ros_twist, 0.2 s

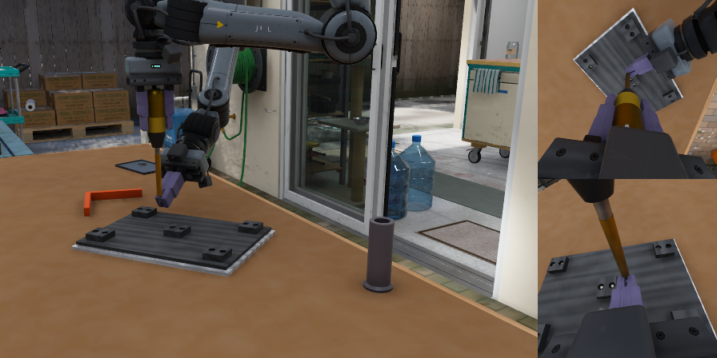R 313 70 73, 55 64 -53, 76 -65 0, 2. L 324 84 227, -1 1 -100, -100 -2 1, 35. Base. Camera 517 1144 400, -36 -90 -26, -93 37 1

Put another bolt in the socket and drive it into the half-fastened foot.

right_twist: {linear: {x: 0.000, y: 0.001, z: -0.004}, angular: {x: -0.01, y: 0.01, z: 0.00}}
right_gripper: {position: 0.014}
left_twist: {linear: {x: -0.006, y: 0.002, z: 0.000}, angular: {x: 0.00, y: 0.00, z: 0.00}}
left_gripper: {position: 0.026}
cmd_vel: {linear: {x: 0.000, y: 0.000}, angular: {z: 0.00}}
